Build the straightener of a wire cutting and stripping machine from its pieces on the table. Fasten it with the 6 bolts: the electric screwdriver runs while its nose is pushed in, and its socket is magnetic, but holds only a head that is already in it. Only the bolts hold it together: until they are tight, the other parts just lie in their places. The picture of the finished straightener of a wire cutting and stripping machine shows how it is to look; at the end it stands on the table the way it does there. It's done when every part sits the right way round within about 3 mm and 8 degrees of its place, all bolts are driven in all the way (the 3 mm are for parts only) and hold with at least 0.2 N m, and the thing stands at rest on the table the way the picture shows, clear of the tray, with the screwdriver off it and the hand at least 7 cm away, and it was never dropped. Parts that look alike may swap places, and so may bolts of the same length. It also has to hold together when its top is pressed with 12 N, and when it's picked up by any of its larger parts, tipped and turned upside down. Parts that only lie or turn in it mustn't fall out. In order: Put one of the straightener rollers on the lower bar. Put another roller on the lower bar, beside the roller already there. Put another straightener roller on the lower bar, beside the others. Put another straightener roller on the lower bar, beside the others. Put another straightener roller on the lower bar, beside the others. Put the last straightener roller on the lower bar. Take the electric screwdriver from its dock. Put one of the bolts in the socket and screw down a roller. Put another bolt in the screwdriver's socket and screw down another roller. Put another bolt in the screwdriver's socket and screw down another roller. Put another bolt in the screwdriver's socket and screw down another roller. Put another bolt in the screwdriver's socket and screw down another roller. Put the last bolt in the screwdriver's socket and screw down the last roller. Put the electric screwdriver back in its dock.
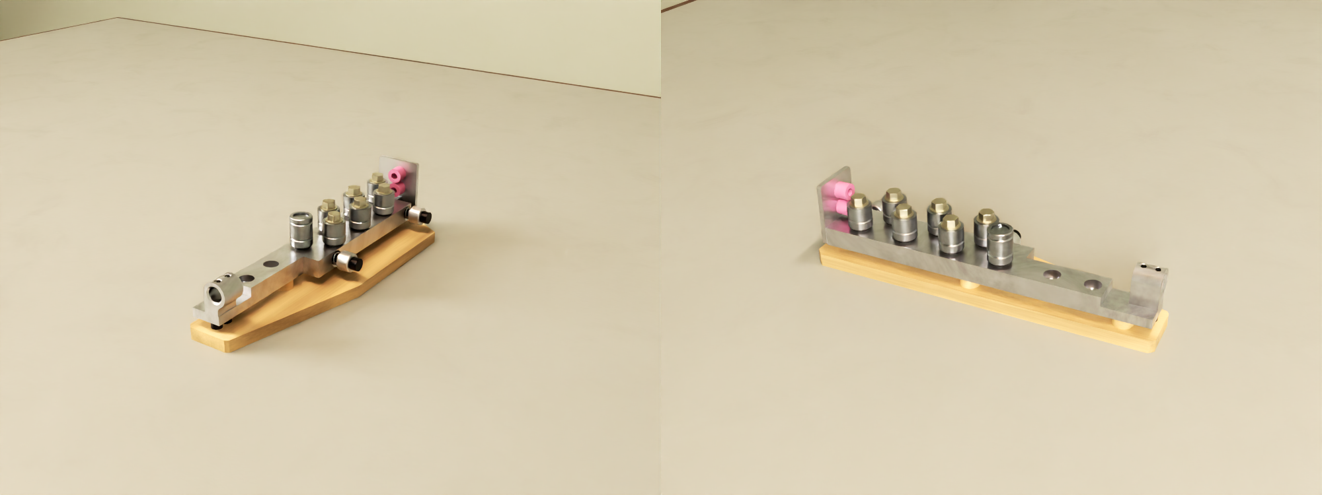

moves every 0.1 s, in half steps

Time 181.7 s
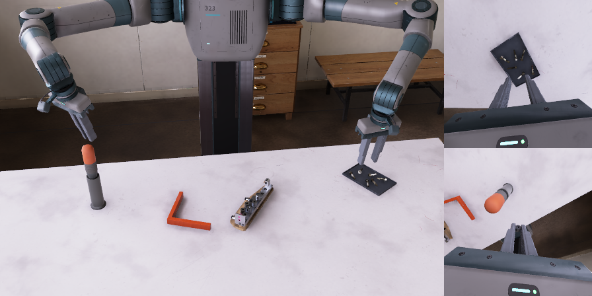C535 R401711565515596521418500557015e354647628 L619749583495599513405500470040e659648643

R635440474480446511500
R639448474478446509500
R641456474478446507500
R641464474474446505500e574468428
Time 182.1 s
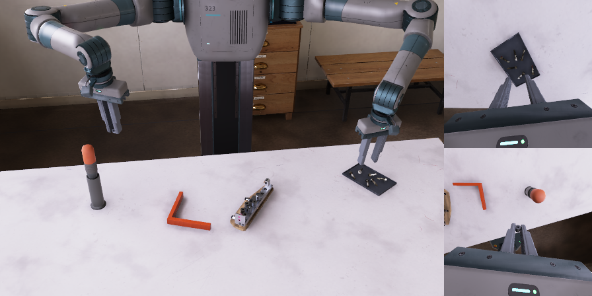C535 R422703560504599513405500532015e364642617 L619749583495599513405500470040e659648643

R641468474472446505500
R641474474468446503500
R643480474464446501500
R641486472462446499500
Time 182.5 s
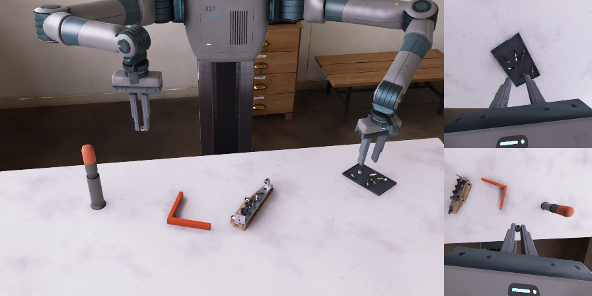C535 R444699556500600498400500503015e375638607 L619749583495599513405499470040e659648643

R641492472460448495500
R639500474458448493500
R637506474458448489500e547514465
R637514476456446485500 Le494494490
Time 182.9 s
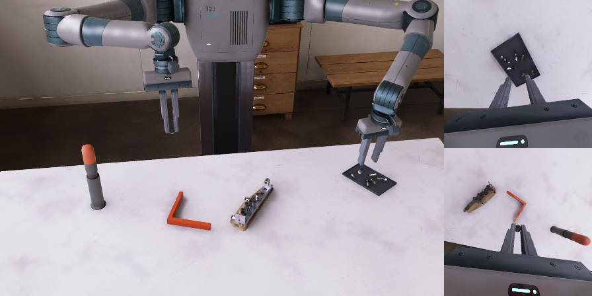C535 R466698551505597477403499476015e384638601 L619749583495599513405499470040e659648643

R635520474457446481500
R633528476457446479500
R629534476457446475500
R627542478459448471500e512580488
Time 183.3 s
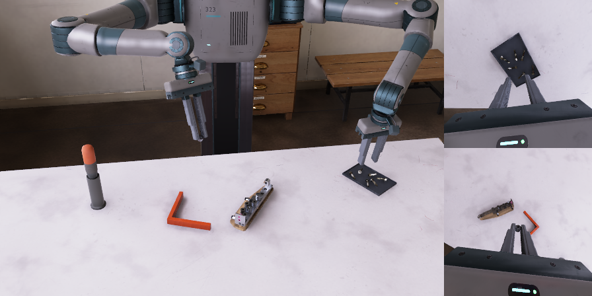C535 R487702547523589460414500449015e388644597 L619749583495599513405499470040e659647643

R625550480459448467500 Le496500494
R619560481461448465500
R611572481463448463500
R599588483467450461500
